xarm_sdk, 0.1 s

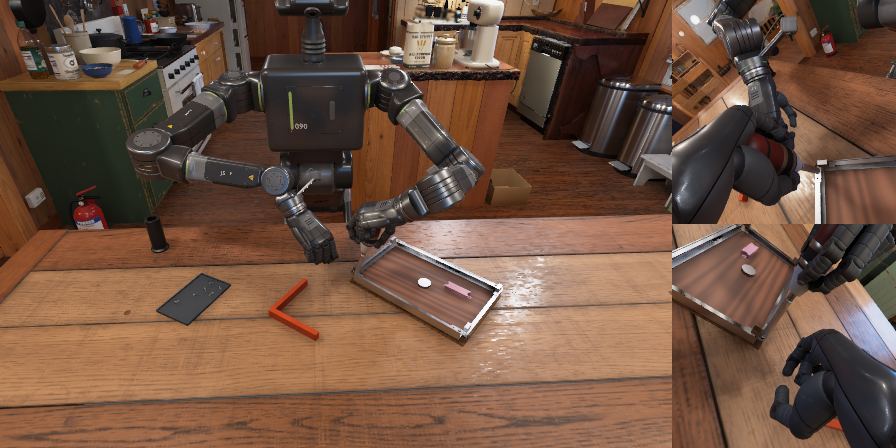R 429 5 59, -6 6 -100, 73 69 0, 4, tips 17 33 106, 18 61 107, 6 43 74, -10 41 66, -21 39 60. L 472 114 145, -17 -14 -98, 36 91 -19, 26, tips 15 -25 124, 24 -64 125, 7 -67 125, -11 -44 56, -22 -42 51. Base. Camera 1194 1 658, -84 5 -54, 5 100 0
right.set_servo_cartesian([429.2, 5.0, 58.7, 180.0, -4.8, 133.3])
right.set_gripper_position(36)
right.move_thumb(17.4, 33.0, 106.2)
right.move_index(18.5, 60.6, 107.5)
right.move_middle(6.1, 43.5, 74.1)
right.move_ring(-9.7, 40.6, 66.3)
right.move_little(-20.8, 38.7, 59.9)
left.set_servo_cartesian([471.6, 113.6, 145.2, -168.9, -6.4, 157.5])
left.set_gripper_position(228)
left.move_thumb(14.5, -25.1, 123.6)
left.move_index(24.1, -64.4, 124.8)
left.move_middle(7.0, -67.2, 124.6)
left.move_ring(-10.5, -43.7, 56.0)
left.move_little(-21.7, -41.8, 50.8)
base.move(0.0, 0.0, 0.0)

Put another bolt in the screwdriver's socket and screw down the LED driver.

right.set_servo_cartesian([429.1, 5.0, 58.4, 180.0, -4.8, 133.3])
right.set_gripper_position(40)
right.move_thumb(17.8, 32.4, 106.7)
right.move_index(18.4, 60.7, 107.4)
right.move_middle(5.7, 43.5, 73.4)
right.move_ring(-9.7, 40.6, 65.4)
right.move_little(-20.6, 38.7, 60.1)
left.set_servo_cartesian([478.6, 120.1, 145.3, -164.8, -7.8, 156.9])
left.set_gripper_position(91)
left.move_thumb(12.6, -53.9, 112.7)
left.move_index(22.2, -55.6, 122.7)
left.move_middle(6.3, -53.3, 119.3)
left.move_ring(-10.3, -43.7, 55.6)
left.move_little(-21.2, -41.8, 50.9)
base.move(-0.1, 0.1, 0.0)
